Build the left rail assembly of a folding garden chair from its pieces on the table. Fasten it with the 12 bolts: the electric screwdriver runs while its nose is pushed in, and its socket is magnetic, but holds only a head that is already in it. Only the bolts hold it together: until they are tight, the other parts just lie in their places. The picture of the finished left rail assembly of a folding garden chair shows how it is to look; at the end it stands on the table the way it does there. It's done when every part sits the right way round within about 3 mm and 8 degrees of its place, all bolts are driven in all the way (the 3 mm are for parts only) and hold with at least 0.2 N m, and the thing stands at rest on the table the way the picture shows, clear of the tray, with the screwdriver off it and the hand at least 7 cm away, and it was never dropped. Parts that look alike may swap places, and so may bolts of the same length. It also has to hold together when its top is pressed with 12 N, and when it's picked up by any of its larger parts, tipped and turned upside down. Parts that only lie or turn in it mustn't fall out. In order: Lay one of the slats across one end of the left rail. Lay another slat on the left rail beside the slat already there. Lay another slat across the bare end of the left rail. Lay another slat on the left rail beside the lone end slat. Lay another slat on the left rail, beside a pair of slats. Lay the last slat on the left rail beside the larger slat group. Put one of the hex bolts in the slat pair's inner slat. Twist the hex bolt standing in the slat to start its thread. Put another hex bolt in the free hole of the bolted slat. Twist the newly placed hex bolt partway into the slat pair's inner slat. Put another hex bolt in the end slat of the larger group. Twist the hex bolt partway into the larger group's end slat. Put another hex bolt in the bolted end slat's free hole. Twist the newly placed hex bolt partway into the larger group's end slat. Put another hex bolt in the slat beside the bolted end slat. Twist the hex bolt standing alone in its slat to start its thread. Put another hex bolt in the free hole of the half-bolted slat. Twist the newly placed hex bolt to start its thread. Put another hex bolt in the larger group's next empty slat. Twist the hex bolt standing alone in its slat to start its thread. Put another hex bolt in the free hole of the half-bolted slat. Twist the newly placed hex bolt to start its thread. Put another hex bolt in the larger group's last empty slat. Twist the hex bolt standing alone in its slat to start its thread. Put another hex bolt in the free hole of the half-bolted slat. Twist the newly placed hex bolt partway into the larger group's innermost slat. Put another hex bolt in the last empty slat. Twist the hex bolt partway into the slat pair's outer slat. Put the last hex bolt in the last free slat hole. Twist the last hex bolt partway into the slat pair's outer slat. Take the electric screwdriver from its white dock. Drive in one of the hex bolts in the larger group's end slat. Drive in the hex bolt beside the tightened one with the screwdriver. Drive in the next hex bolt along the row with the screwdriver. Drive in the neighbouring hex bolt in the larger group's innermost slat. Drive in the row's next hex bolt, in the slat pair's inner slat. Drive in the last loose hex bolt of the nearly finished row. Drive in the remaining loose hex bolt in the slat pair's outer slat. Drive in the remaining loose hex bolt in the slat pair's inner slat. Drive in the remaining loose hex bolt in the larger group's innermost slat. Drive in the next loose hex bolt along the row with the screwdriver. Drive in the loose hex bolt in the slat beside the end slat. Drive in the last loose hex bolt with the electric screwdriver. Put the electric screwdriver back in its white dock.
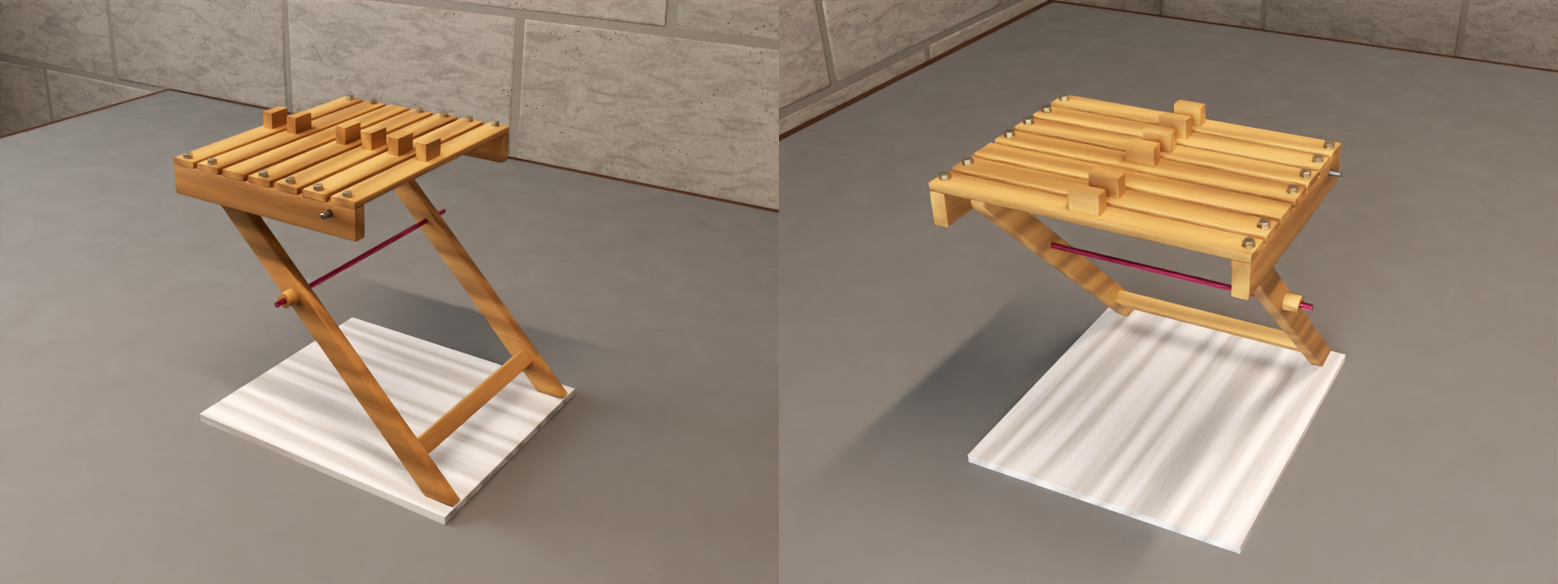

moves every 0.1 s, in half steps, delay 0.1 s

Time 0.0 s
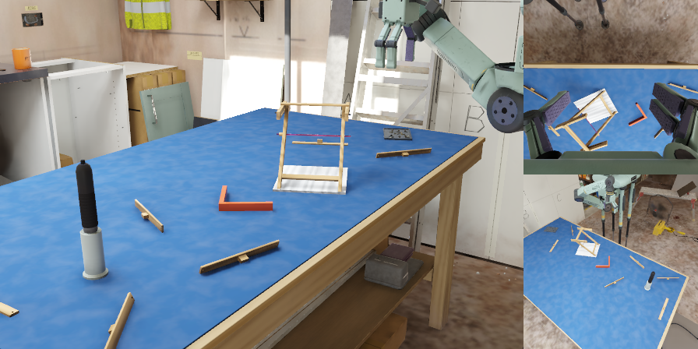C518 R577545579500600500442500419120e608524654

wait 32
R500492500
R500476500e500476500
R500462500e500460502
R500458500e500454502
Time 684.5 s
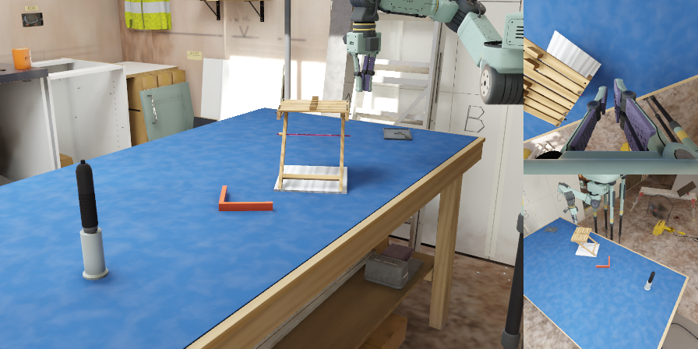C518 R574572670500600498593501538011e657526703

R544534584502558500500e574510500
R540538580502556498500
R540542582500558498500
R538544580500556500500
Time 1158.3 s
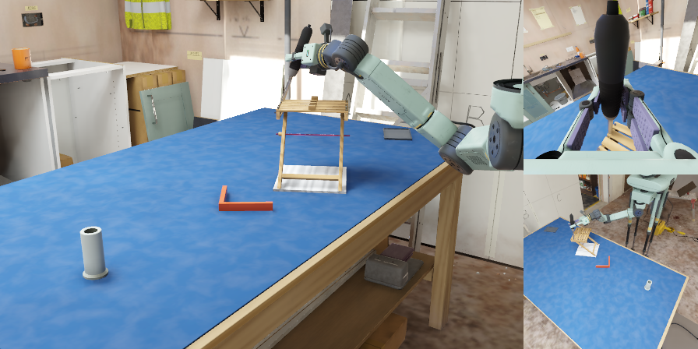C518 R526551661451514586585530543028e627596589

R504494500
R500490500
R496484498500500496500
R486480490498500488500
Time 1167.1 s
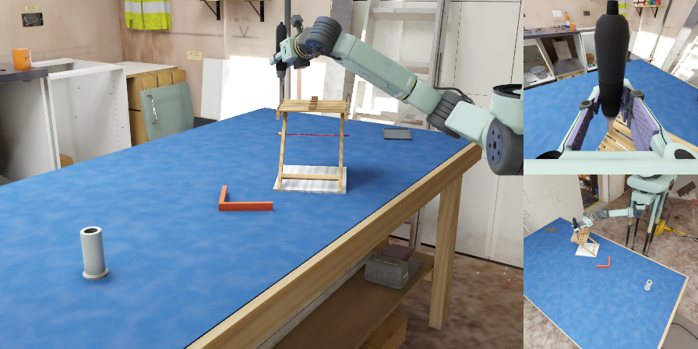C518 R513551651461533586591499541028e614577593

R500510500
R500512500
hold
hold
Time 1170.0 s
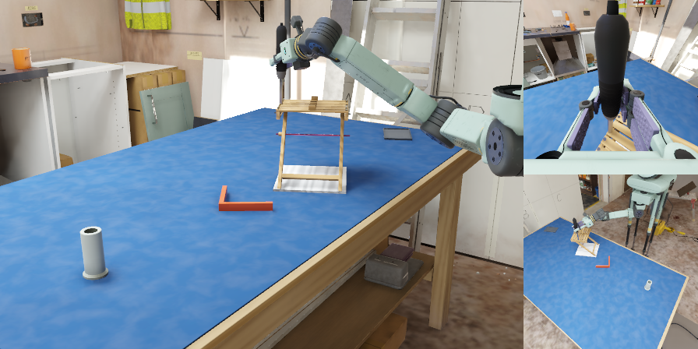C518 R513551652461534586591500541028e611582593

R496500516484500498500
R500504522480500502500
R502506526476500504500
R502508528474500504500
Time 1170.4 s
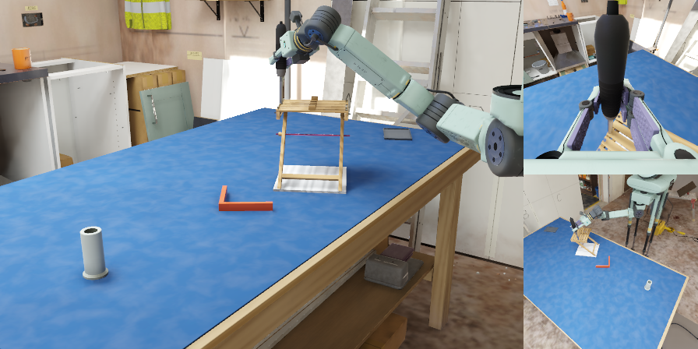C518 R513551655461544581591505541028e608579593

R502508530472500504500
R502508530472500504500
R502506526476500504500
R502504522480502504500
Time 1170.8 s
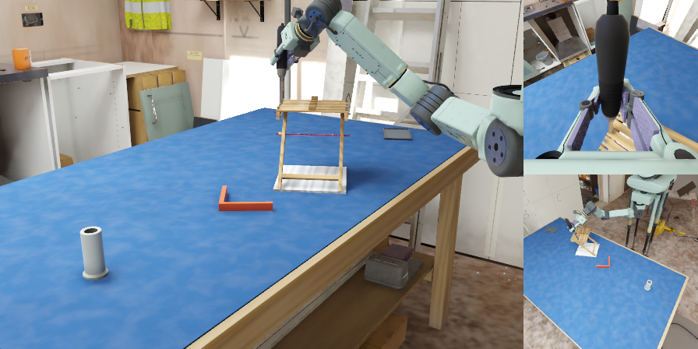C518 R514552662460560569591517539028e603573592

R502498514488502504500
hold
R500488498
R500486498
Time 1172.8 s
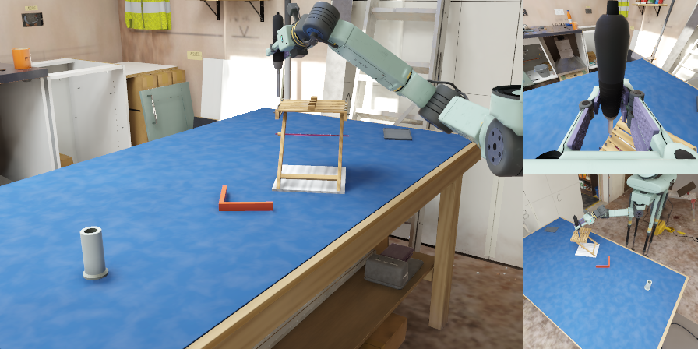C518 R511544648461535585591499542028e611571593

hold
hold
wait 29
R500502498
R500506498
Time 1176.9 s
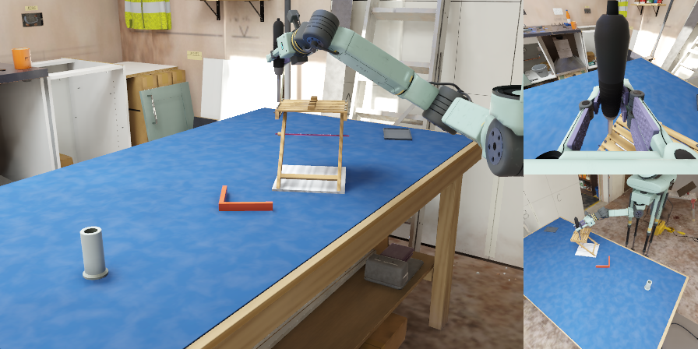C518 R511548647462535586591499541028e612575593

R500510500
R500512500
R500512500
hold
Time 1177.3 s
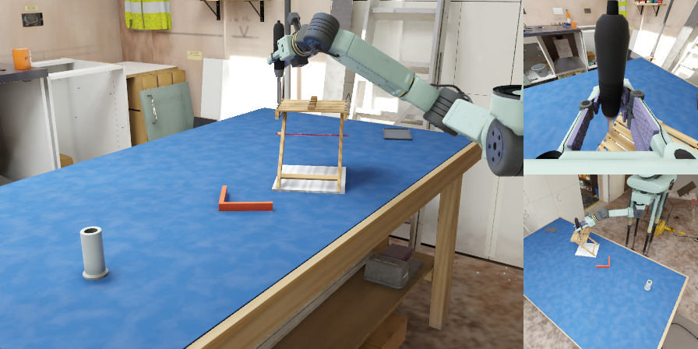C518 R511550646461534586591499541028e612576593

R498510502
hold
R498510502
R498510502
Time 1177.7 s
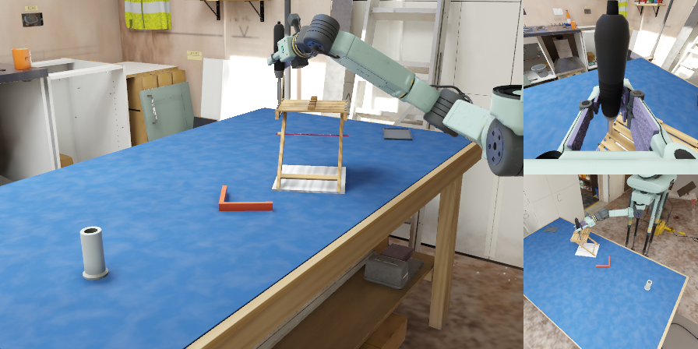C518 R511550646462534586591499541028e612576593

R498512502
hold
hold
hold
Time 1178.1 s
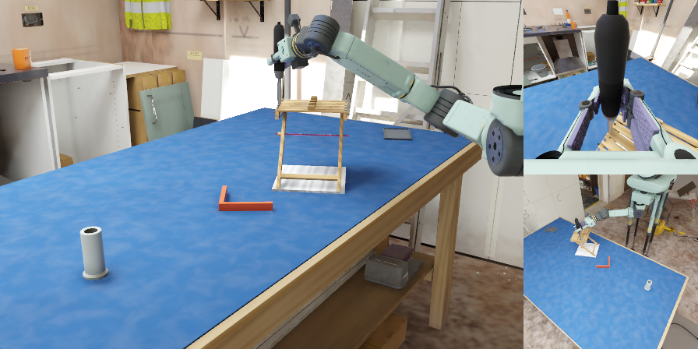C518 R511550646461534586591499541028e612576593

hold
R498512502
hold
hold
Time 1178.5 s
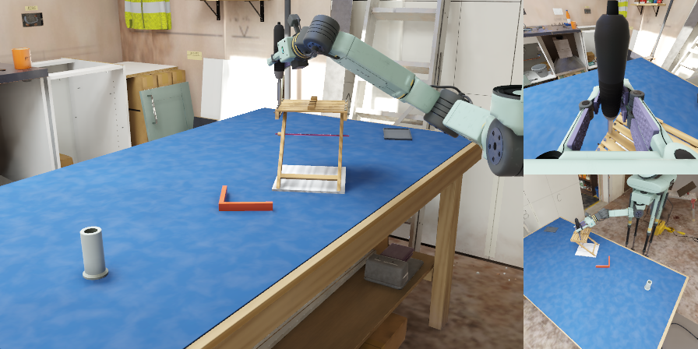C518 R511550646462534586591499541028e612576593

hold
hold
hold
hold
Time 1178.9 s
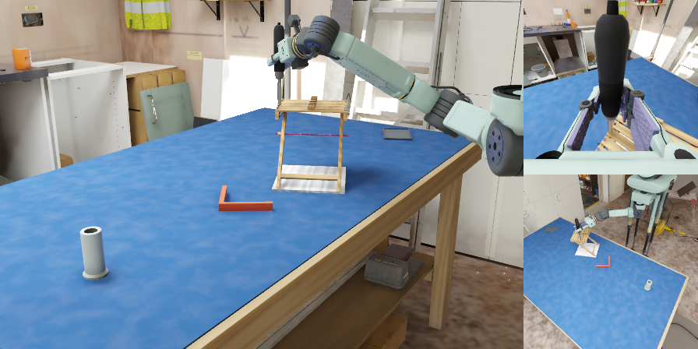C518 R511551646461534586591499541028e612576593

R498512502
hold
hold
hold
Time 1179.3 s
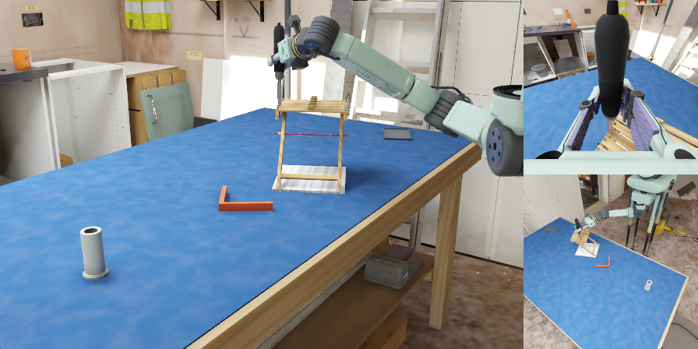C518 R511551646461534586591499541028e613576593

hold
hold
hold
hold
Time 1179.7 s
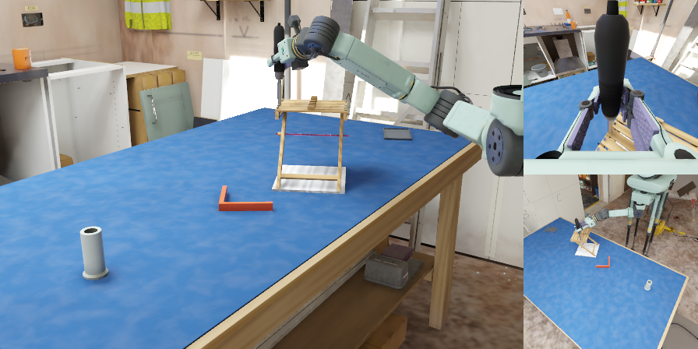C518 R511551647461534586591499541028e613576593

R498512502
hold
R498510502
hold
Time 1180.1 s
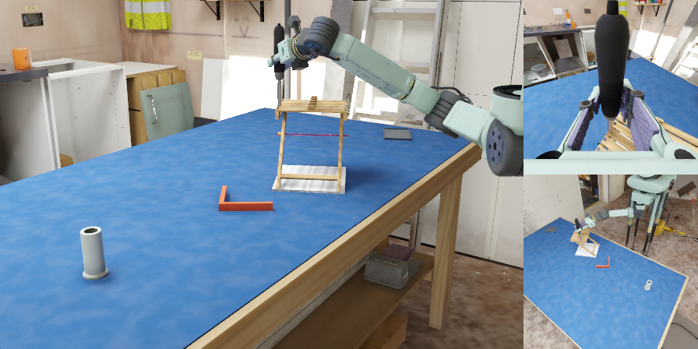C518 R512551647461534586591499541028e613577593

R498510502
hold
R498512502
hold
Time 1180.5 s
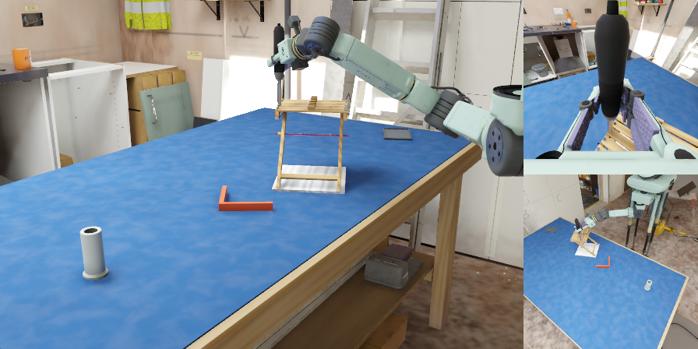C518 R511551647461534585591499542028e613577593

hold
hold
hold
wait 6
Re476544494
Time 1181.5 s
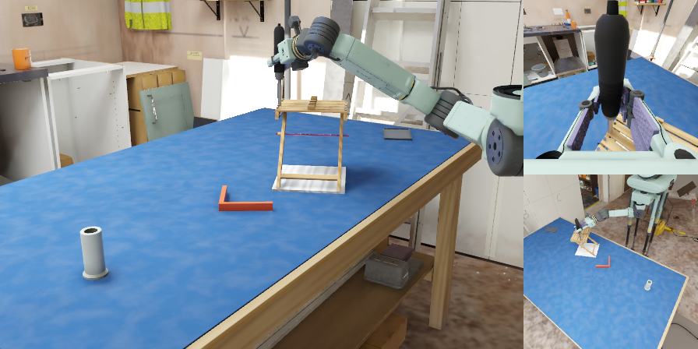C518 R512551647461534586591499541028e613577593

hold
hold
hold
hold
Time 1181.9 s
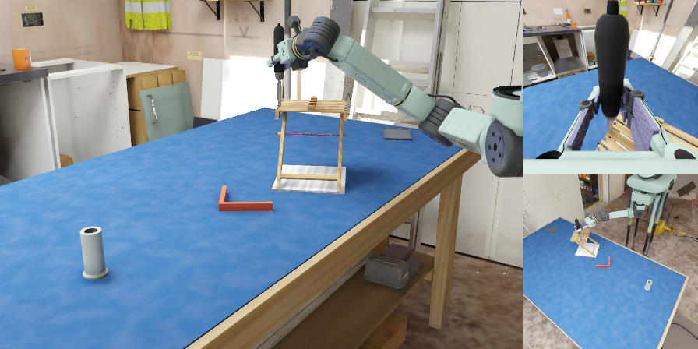C518 R512551647461534586591499541028e610582593

hold
R498504504496500500500
R498498510492500500500
R500500516486500500500
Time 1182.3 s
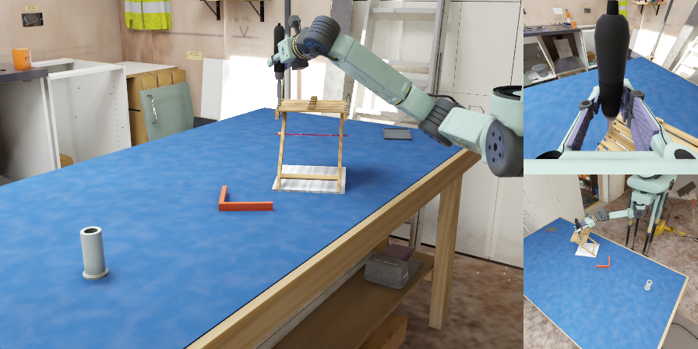C518 R512551647461535585591500541028e609581593

R502506522482500502500
R502508526478500504500
R504506530474500504500
R504508532472500504500
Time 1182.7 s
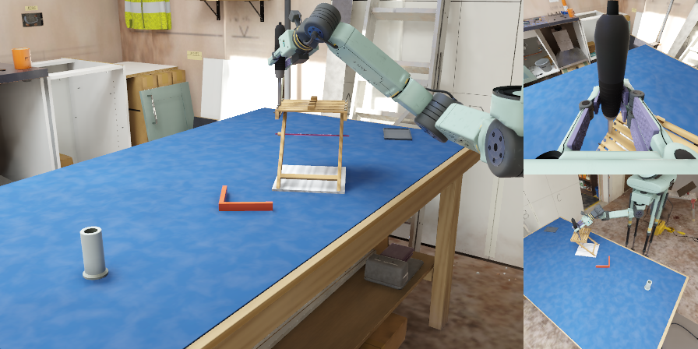C518 R512551652460549578591509541028e606577593

R504508530472500504500
R502506526476502504500
R502506522480502502500
R502500514488500502500
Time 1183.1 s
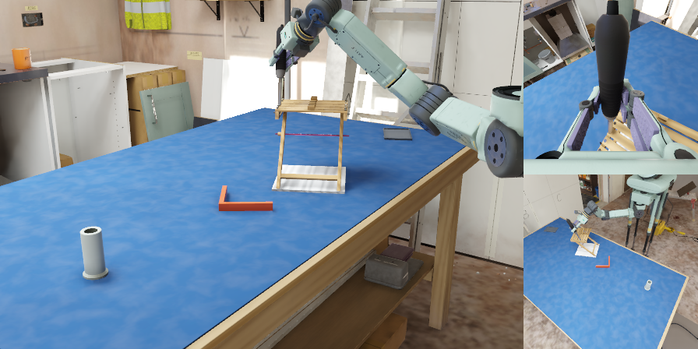C518 R513553658459562567591519538028e602573592

R502494506
R500488500
R500482498
R500480490506500500500
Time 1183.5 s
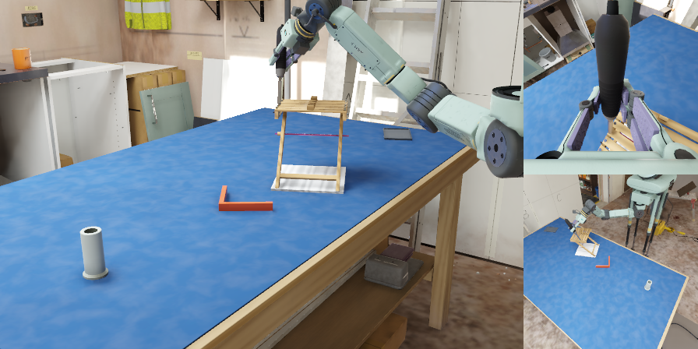C518 R513551659459563566590520538028e602571592

R498482480514500498500
R494482466524500496500
R492482456530500496500
R490482450534500496500
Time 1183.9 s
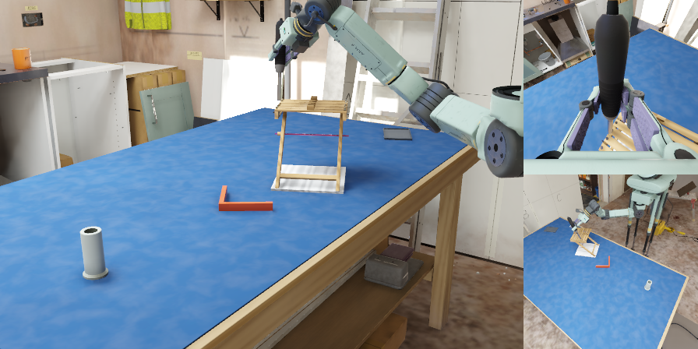C518 R512548654460554574591513540028e603572592

R490482448536498494500
R492484456530498494500
R494488468520500496500
R498492484510500498500
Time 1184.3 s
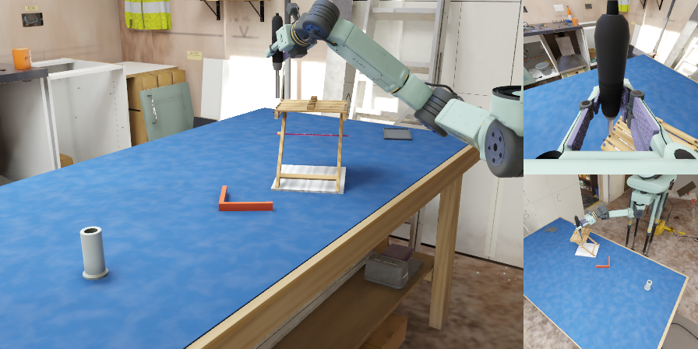C518 R510544643461537585591500542028e607575593

R498496494504500500500
hold
R500500500
hold
Re522470504
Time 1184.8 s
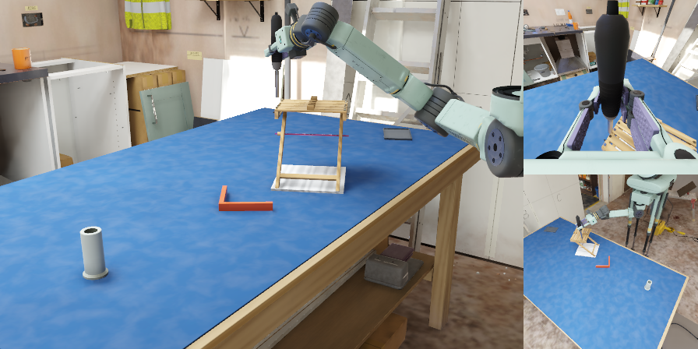C518 R510544643461535585591499542028e607575593

hold
hold
hold
hold
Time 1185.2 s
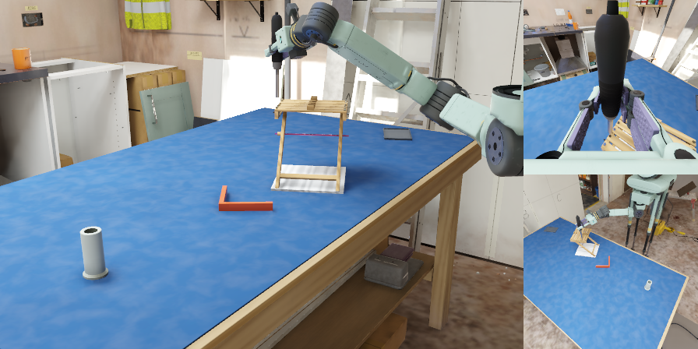C518 R510544643461535585591499542028e610571593

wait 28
R500502498
R502508498
R502512498500498500500
R502516498
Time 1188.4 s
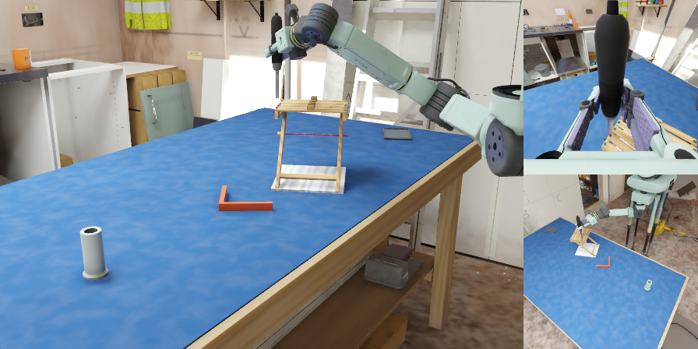C518 R510545642461535585591499542028e610573593

R502514496
R500512498
R500510500
R500510500
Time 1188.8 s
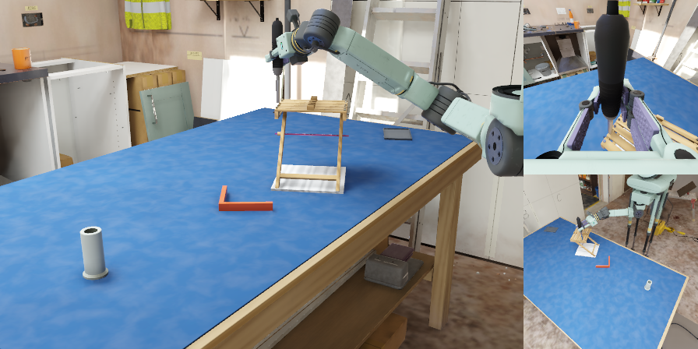C518 R510548642460535585590499543028e611575593

R502510498
R500510500
R500510500
hold
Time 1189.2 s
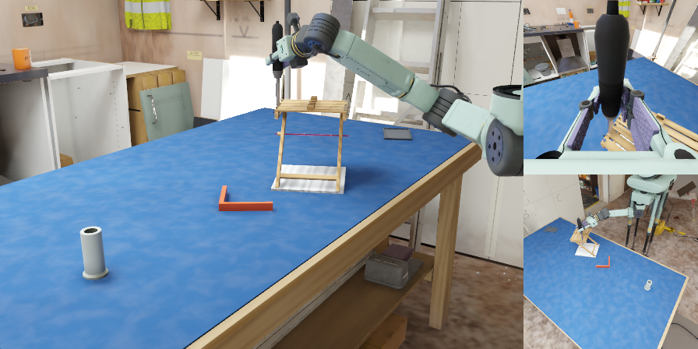C518 R510549642460535585590499543028e612576593

R500510502
hold
hold
hold
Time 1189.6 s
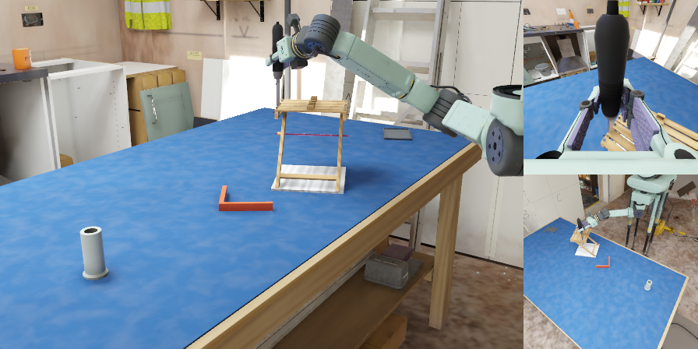C518 R510550642460535585590499543028e612576593

R500510502
hold
hold
hold
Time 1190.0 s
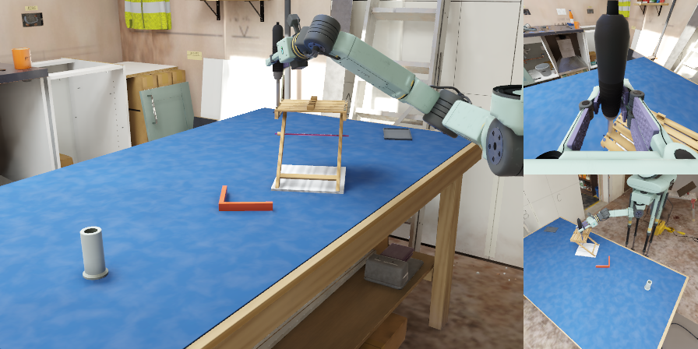C518 R510550642460534585590499543028e612576593

R498510502
hold
hold
hold
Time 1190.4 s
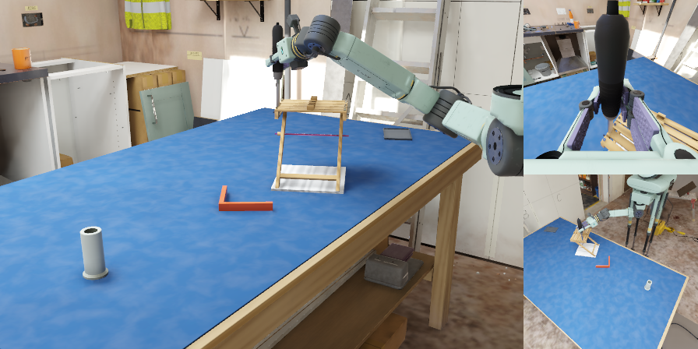C518 R510550642460534585590499543028e612576593

R500510502
hold
hold
hold
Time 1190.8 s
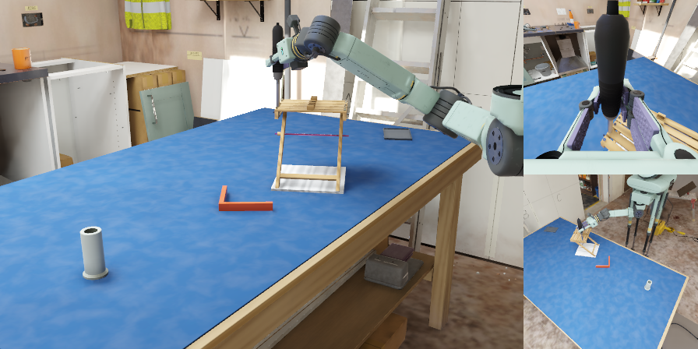C518 R510550642460534585590499543028e612577593

R498510502
hold
hold
R500510502
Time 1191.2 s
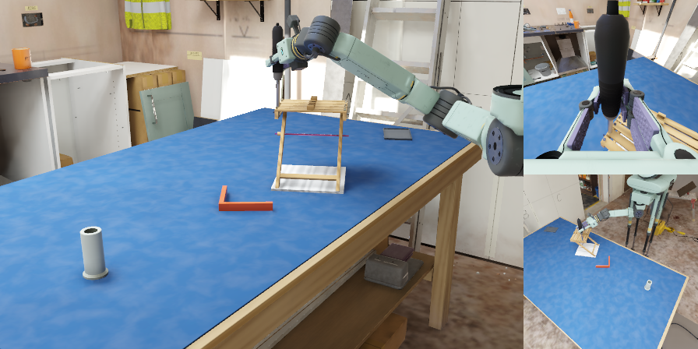C518 R510551642460534585590499543028e612577593

hold
hold
R498510502
hold
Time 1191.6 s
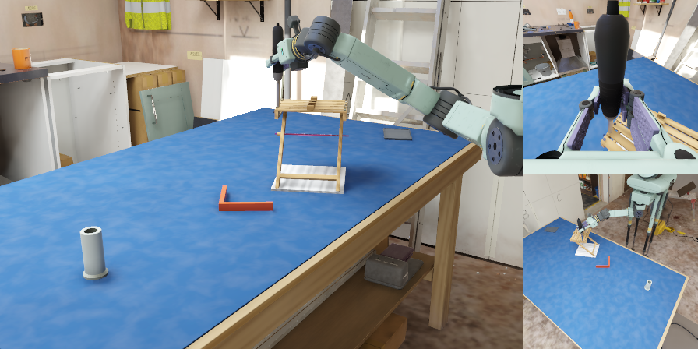C518 R510551642460534585590499543028e612577593

hold
R500510502
hold
hold
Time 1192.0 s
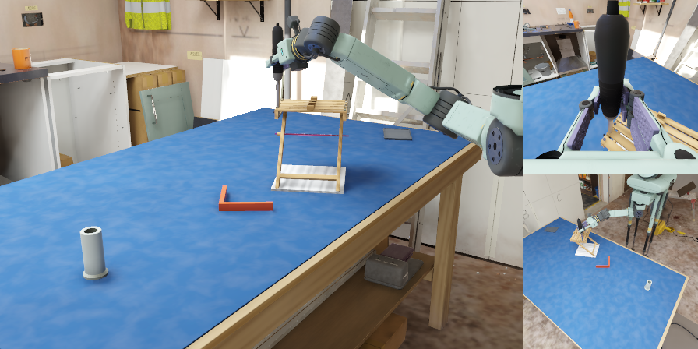C518 R510551642460534585590499543028e612577593

R498510502
hold
R498510502
hold
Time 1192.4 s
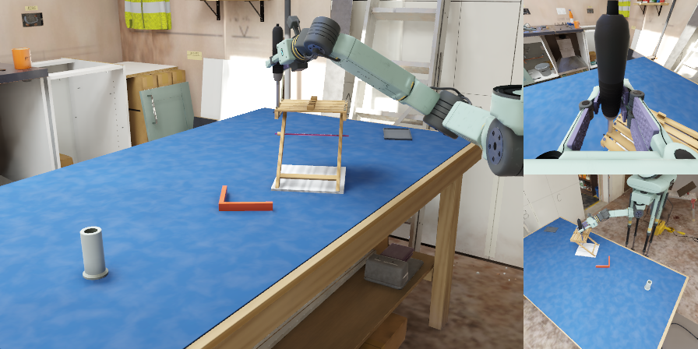C518 R510551642460534585590499543028e612577593

R500512502
hold
R500510502
hold
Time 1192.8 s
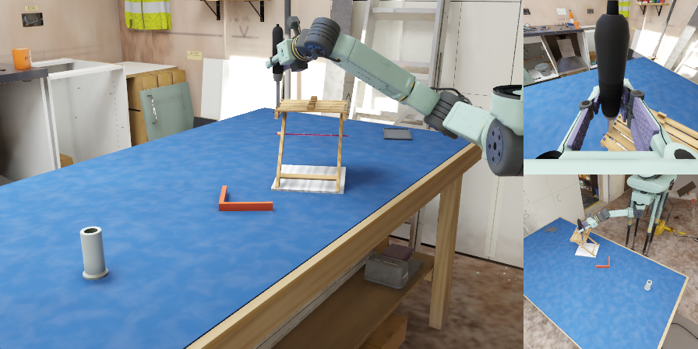C518 R510551642460534585590499543028e612577593

hold
hold
hold
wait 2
Re478538494
